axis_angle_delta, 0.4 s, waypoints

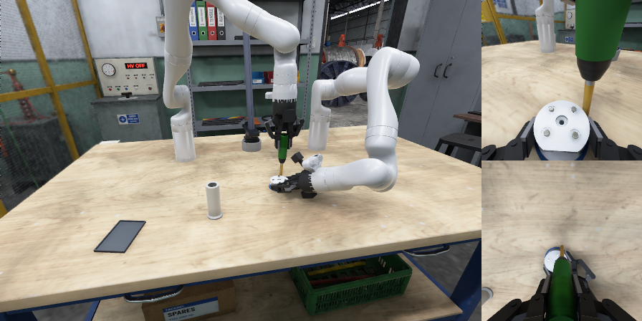R 381 33 162, 1 3 -100, 0 100 3, 29. L 405 25 18, -74 -53 -42, -58 81 0, 65. Camera 1072 -216 415, -91 13 -40, 16 99 -2

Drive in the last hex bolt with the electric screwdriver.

right position: -0.5 -0.8 -0.7; rotation: -0.98 0.18 0.03 1.7; gripper: 0.0
left position: 0.1 0.0 -0.1; rotation: 0.62 -0.24 0.75 0.3; gripper: 6.0
